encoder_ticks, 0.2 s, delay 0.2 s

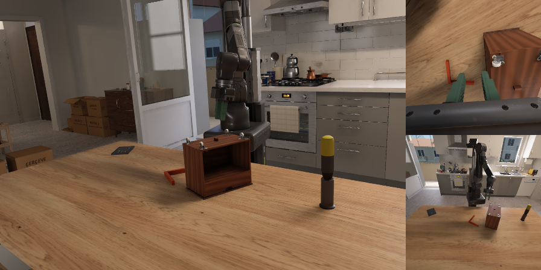R joints -31 11 124 -16 42 77, 350 55 248, 15 -12 -98, 57 82 -1, 28. Torso joints 495. Base. Camera 1608 633 503, -86 -45 -23, -45 89 -7
1698,2176,3464,1869,2526,2925,28,495,0,0,2048

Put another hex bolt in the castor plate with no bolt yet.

1862,2150,3470,1944,2582,2886,28,495,0,0,2048
